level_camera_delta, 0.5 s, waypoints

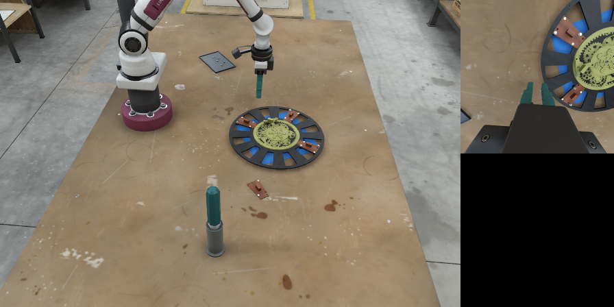R 101 740 1085, 0 100 1, -6 1 -100, 17. Camera 1563, 0 69 72, 100 0 0

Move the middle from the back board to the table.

R543495390498552500500
